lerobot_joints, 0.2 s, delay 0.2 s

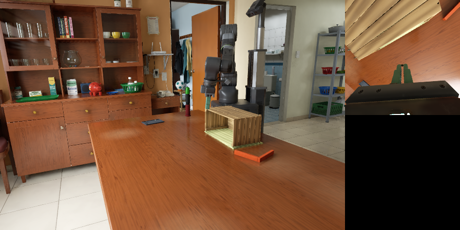R joints -70 53 59 -7 78 -99, 349 527 967, 6 -21 -98, 16 97 -20, 6. Torso joints 483. Base. Camera 626 1699 1210, -7 -97 -23, -100 8 -3
{"j1.pos": -70.0, "j2.pos": 53.0, "j3.pos": 59.4, "j4.pos": -7.3, "j5.pos": 77.8, "j6.pos": -99.0, "grip.pos": 5, "t1.pos": 483.5, "forward.pos": 0.0, "left.pos": 0.0, "turn_left.pos": 0.0}

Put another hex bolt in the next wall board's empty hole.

{"j1.pos": -75.0, "j2.pos": 52.3, "j3.pos": 56.1, "j4.pos": 4.3, "j5.pos": 81.0, "j6.pos": -106.9, "grip.pos": 0, "t1.pos": 483.5, "forward.pos": -0.1, "left.pos": 0.1, "turn_left.pos": 0.0}
